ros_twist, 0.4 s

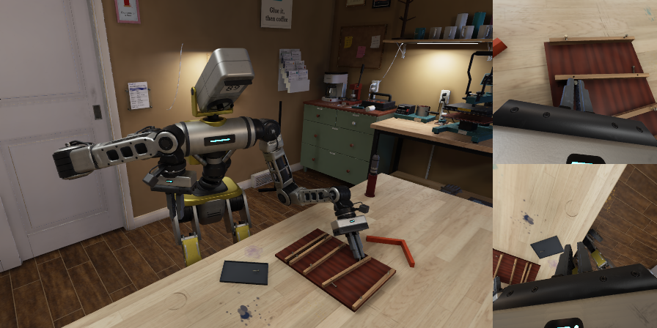R 386 -223 256, 0 0 -100, -57 -82 0, 11. L 512 334 39, 68 -7 -73, -11 -99 0, 6. Base. Camera 1121 -346 679, -85 38 -36, 41 91 0

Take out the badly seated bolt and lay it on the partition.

right_twist: {linear: {x: 0.000, y: 0.000, z: 0.000}, angular: {x: 0.00, y: 0.00, z: 0.00}}
right_gripper: {position: 0.011}
left_twist: {linear: {x: -0.024, y: -0.010, z: 0.059}, angular: {x: 0.66, y: 0.01, z: -0.58}}
left_gripper: {position: 0.000}
cmd_vel: {linear: {x: 0.000, y: 0.000}, angular: {z: 0.000}}
